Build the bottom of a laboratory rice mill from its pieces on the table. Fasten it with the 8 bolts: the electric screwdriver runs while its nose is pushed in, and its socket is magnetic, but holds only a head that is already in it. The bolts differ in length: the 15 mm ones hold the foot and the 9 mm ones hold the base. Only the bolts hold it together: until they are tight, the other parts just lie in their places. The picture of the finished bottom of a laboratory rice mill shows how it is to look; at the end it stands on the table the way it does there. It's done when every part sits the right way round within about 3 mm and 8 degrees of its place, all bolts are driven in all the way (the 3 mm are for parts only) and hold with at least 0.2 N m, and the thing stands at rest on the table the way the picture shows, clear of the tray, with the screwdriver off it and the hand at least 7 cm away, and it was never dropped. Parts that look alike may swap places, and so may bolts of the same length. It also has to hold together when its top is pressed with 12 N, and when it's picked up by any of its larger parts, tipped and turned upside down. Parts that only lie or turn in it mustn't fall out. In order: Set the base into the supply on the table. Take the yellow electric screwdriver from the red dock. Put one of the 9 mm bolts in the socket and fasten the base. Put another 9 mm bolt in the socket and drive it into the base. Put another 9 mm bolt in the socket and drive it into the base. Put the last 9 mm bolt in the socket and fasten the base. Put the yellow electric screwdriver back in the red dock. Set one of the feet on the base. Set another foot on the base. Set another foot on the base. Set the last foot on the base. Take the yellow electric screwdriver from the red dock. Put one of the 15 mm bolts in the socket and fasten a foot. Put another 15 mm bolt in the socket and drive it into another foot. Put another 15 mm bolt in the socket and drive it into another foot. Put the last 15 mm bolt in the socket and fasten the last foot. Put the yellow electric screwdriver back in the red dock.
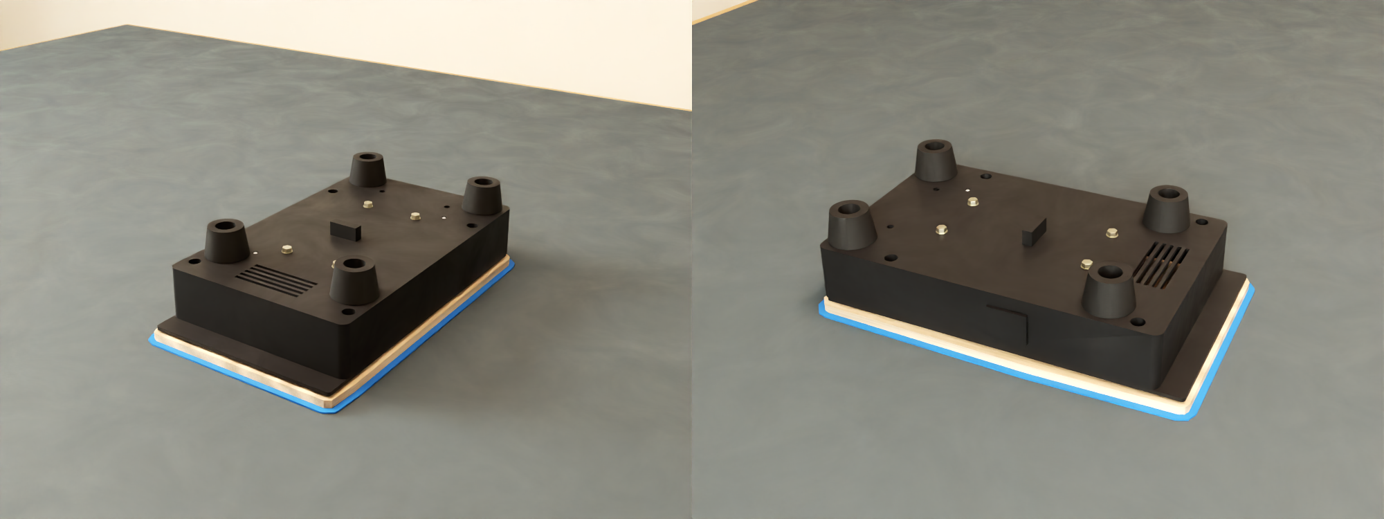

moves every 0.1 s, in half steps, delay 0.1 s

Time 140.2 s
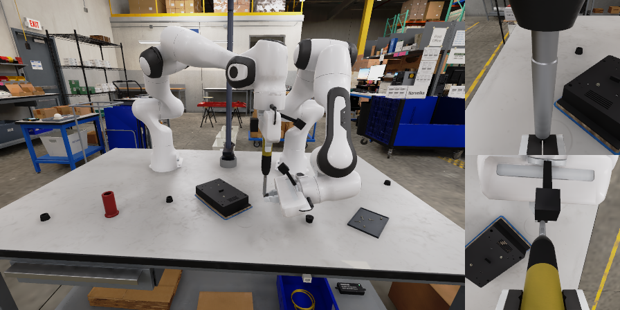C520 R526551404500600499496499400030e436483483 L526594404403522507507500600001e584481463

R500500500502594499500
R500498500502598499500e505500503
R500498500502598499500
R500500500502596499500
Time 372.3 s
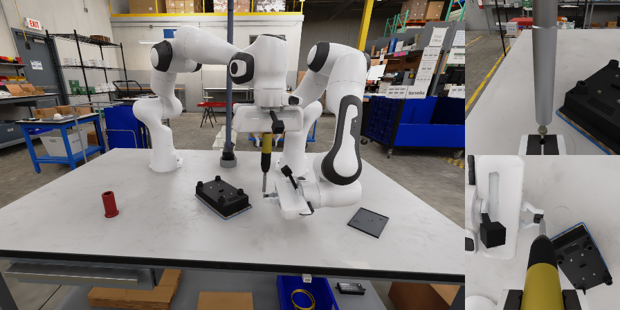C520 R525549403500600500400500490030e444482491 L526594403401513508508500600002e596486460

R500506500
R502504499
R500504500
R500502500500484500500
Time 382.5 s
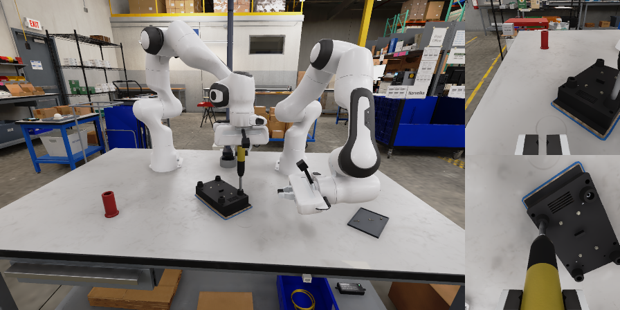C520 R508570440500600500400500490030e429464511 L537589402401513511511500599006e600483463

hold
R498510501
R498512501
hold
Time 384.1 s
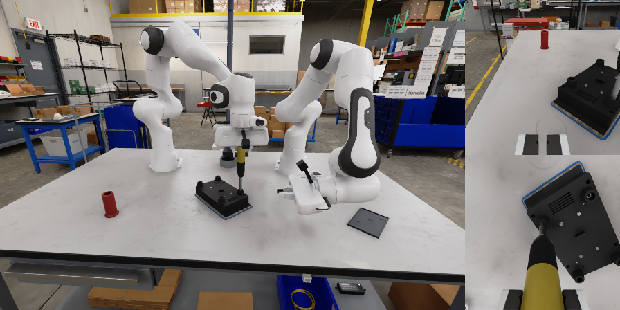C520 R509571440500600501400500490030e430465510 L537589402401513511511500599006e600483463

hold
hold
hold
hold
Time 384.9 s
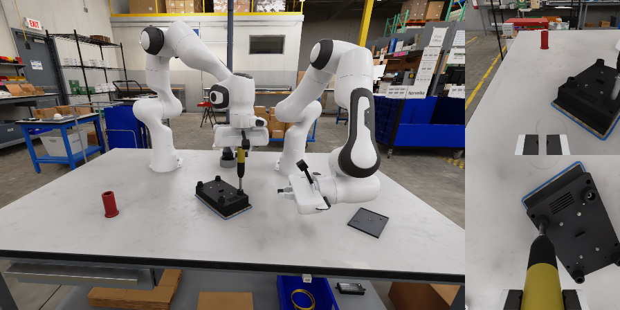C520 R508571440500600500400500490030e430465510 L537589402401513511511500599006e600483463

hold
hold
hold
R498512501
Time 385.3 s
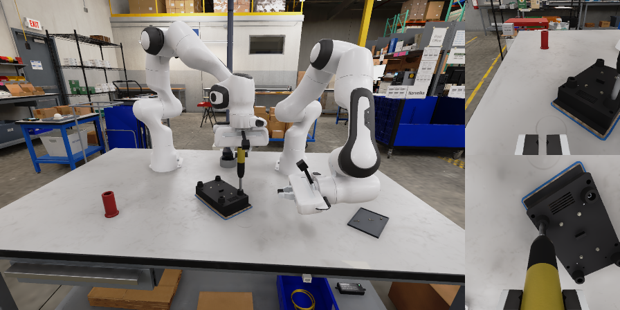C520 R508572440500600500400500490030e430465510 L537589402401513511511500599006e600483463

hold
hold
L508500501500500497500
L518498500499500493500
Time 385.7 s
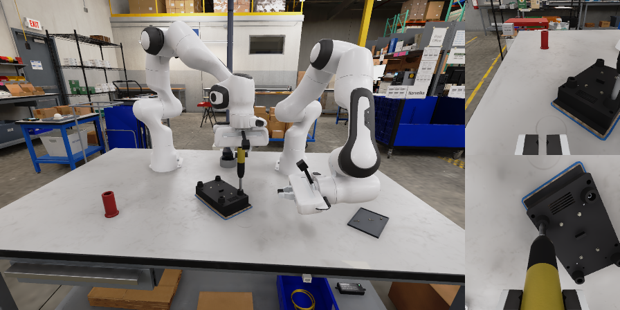C520 R508572440500600500400500490030e430465510 L537589402401513511511500599006e600483463

L537494501498500486500
L551494502498500476500
L572494502496500467500
L588496505496500461500
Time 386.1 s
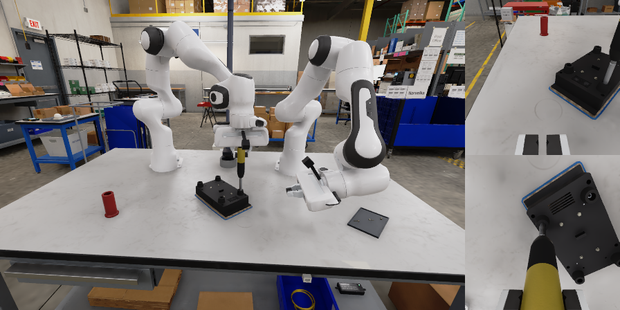C520 R508572440500600500400500490030e430465510 L546588403404526511511500599006e599479467

L602502507497500456500
L609512509497500453500
L613518508496500451500
L613522505494500453500
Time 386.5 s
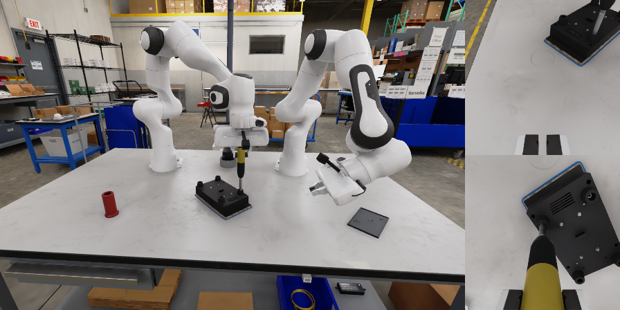C520 R508572440500600500400500490030e430465510 L567589404417554509510499599006e597471476

L610524507494500453500
L608526511497500453500
L607528513496500451500
L607530513496500451500
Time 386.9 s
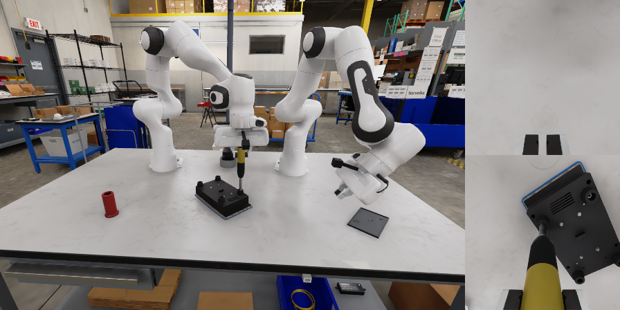C520 R508572440500600500400500490030e430465510 L591594406439579506509499600006e597468481

L608536514496500451500
L608542511496500451500
L597550510496500451500
L582556508496500454500
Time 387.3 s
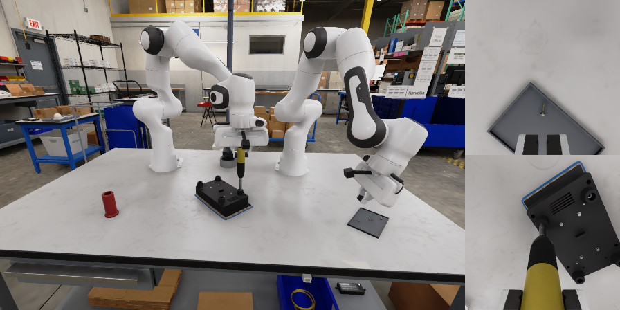C520 R508572440500600500400500490030e430465510 L614601408468595503509499600006e597468482

L563554507495500460500
L550548508496500464500
L532538504497500474500
L517530502499500483500
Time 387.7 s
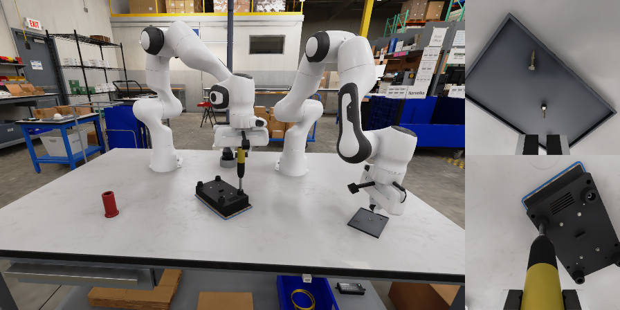C520 R508572440500600500400500490030e430465510 L626612409494600501508500600006e597472475

L507518502
L501508502499500496500
hold
hold
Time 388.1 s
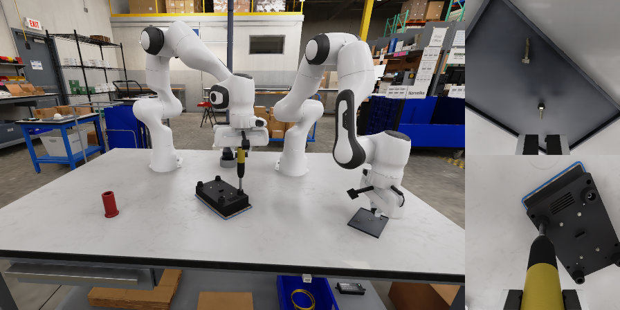C520 R508572440500600500400500490030e430465510 L628615410500600500508500600006e596474472

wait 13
L500502500
L502508499500502500500
L502516499
L500520500500502500500
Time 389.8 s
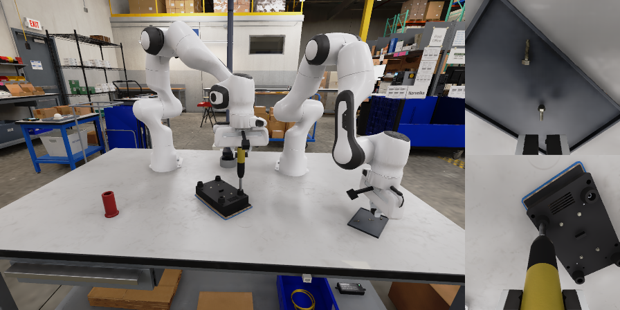C520 R508572440500600500400500490030e430465510 L628615410500600500509500600006e596475471

L500520500500502500500
L501516502
L500514500
L500512500
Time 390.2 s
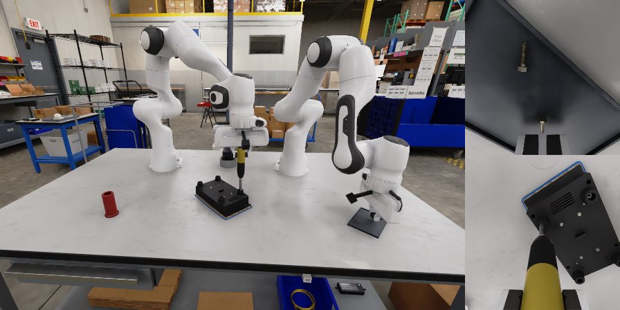C520 R508572440500600500400500490030e430465510 L628619410500600500510500600006e597477469

L500508500
L500504500
hold
L500502500
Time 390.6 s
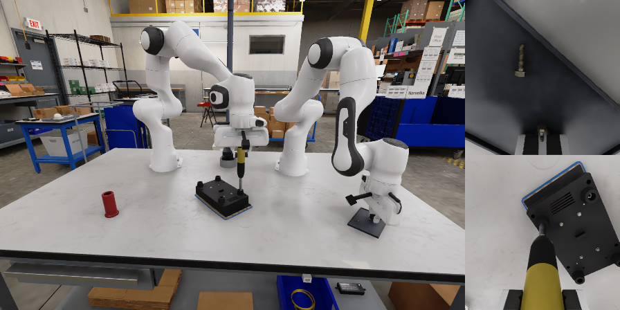C520 R508572440500600500400500490030e430465510 L628621410500600500510500600006e598478468

hold
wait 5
L500502500
hold
hold
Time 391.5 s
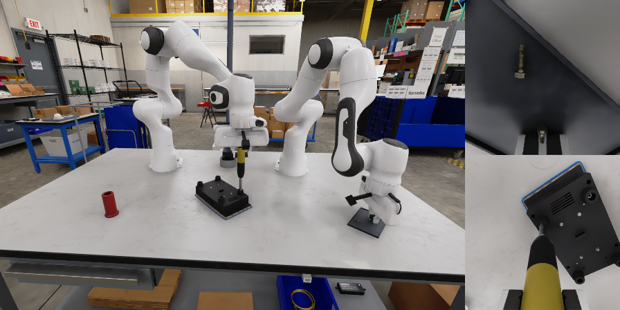C520 R508572440500600500400500490030e430465510 L628621409500600500510500600006e598478467

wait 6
L502500499500500500494
hold
L500500500
hold
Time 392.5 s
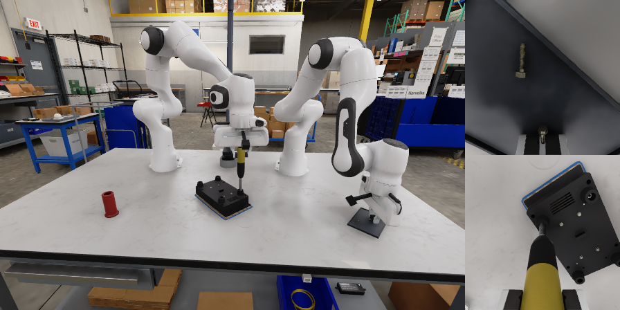C520 R508572440500600500400500490030e430465510 L628621409500600500510500600002e598478467

hold
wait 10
R500508500 L500496500
R498502501 L498488501501500502500
R497494500 L493474501501500507500
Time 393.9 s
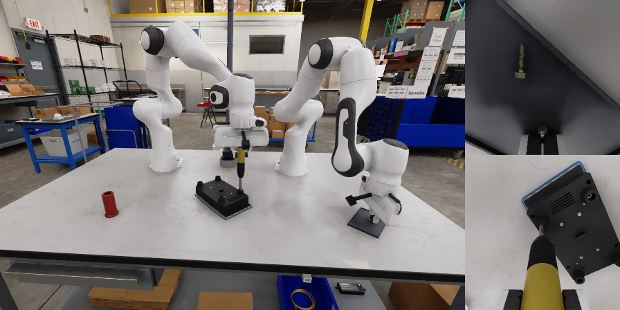C520 R508571440500600500400500490030e430465510 L628621409500600500510500600002e598478467

R497484500 L482458500500500513500
R499470496 L469444497501500520500
R504448489 L454436494502500527500
R508436475 L441434492504500536500
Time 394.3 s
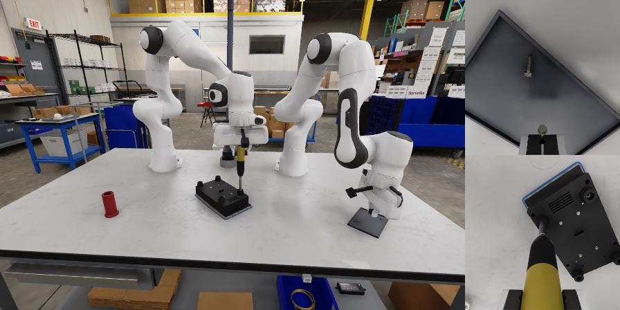C520 R508568440501600500400501490030e429464511 L624613409492600500510501600002e598473474

R512432464 L425436492505500540500
R515432446 L410444492505500540500
R519438432 L400454492503500541500
R522448417 L397464492505500543500
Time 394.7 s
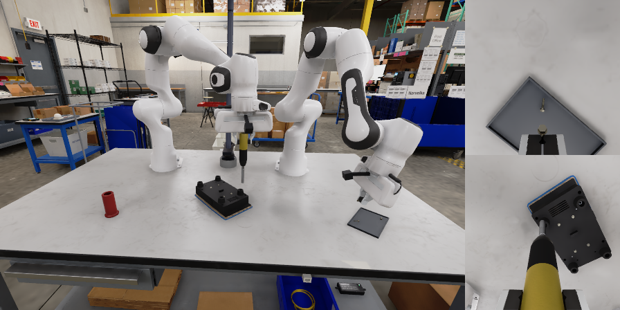C520 R510555433500600500400500490030e428464511 L609600408467594502509501600002e597467483

R528460409 L395470489503500544500
R538476408 L389476488505500543500
R546488418 L387480490505500543500
R547496435 L387484492505500543500
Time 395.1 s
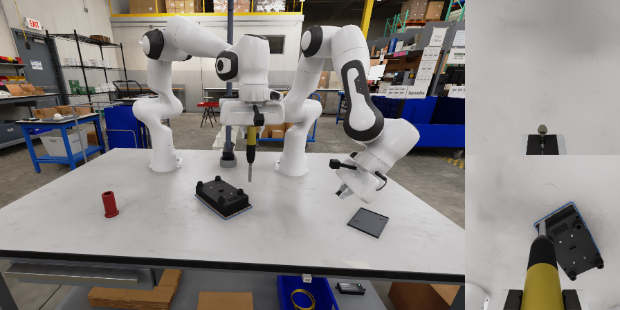C520 R516546414500600501400500490030e435471500 L587594406441580504509501600002e595467483

R540498451 L388490494503500544500e510516474
R531500472 L387494495503500544500
R520500483 L388498494505498543500
R511500494 L387502492505498543500
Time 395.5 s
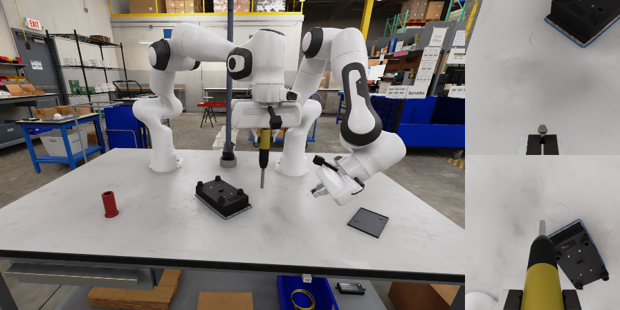C520 R524546404500600500400500490030e443481491 L564591405420559507509501600002e596470478

L391508491503498541500
L394512494503500541500
L402512498504500539500
L418512501504498533500
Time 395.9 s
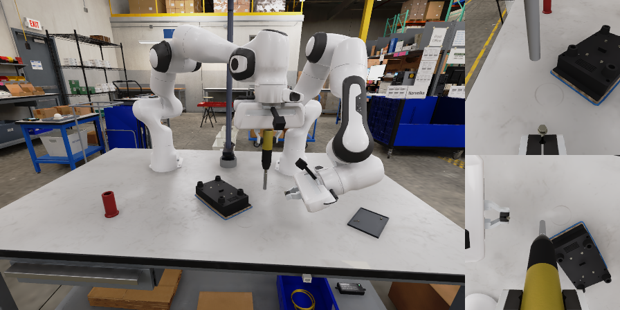C520 R526546403500600500400500490030e444482490 L541592403406533508508500600002e597477468

L436508498503498526500
L456508500501498517500
L474504500500500510500
L488502502501500504500
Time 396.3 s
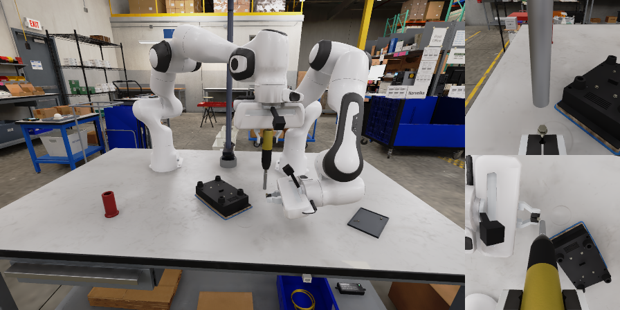C520 R526546403500600500400500490030e444482490 L527594403401515508508500600002e598485460

hold
hold
L500502500
hold
hold
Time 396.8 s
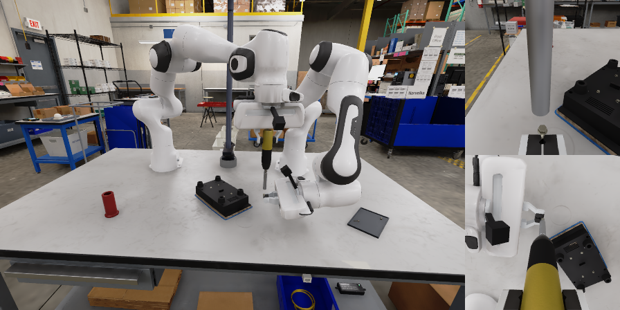C520 R526546403500600500400500490030e444482490 L525594403401513508508500600002e598486460

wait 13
R500500500
R498506501
R496512501
R497516503
R500514500
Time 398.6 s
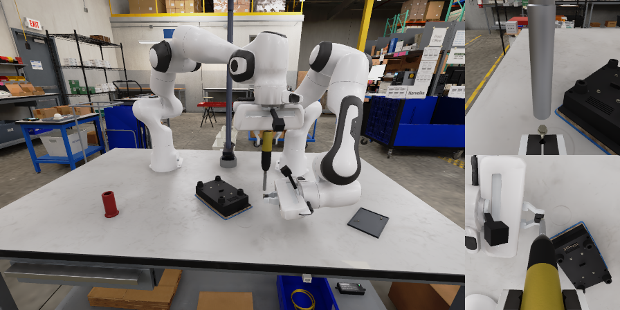C520 R525548403500600500400500490030e444482490 L525594403401513508508500600002e598486459

R503510500 L500498500
R500506500
R500506500
R500506500
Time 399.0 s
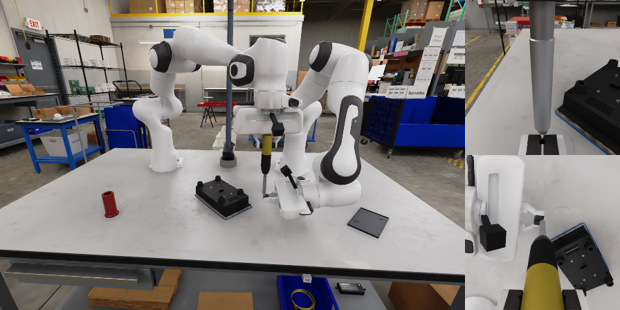C520 R525550403500600500400500490030e444482490 L525594403401513508508500600002e598486460

hold
R498502501498488501500
R500502500498452501500
R500502500500418500500
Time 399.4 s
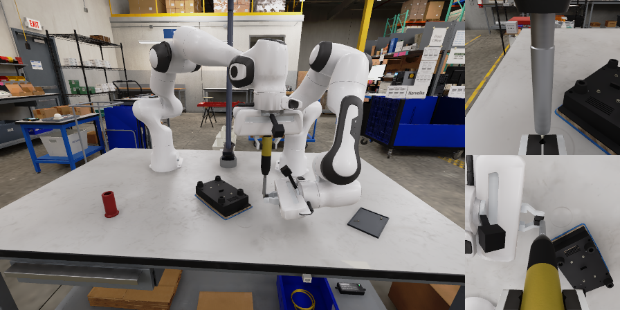C520 R526551403500600500401500487030e444482490 L525594403401513508508500600002e598486460

R500502500500404500500
R501500502500402500500
R503500500500402500500
R500500500502402499500
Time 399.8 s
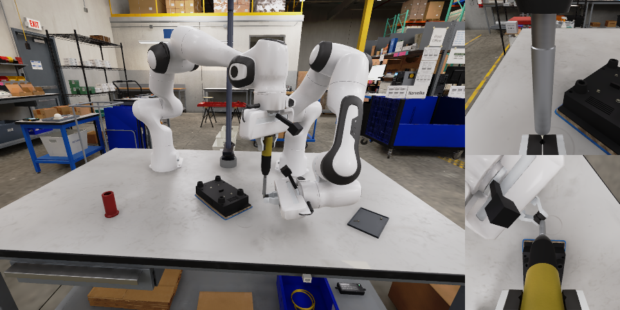C520 R526551403500600499430499429030e442482488 L526594403401513508508500600001e598486460

R500500500502402499500
R501500502500414500500
R501500502502452499500
R498500501502498499500
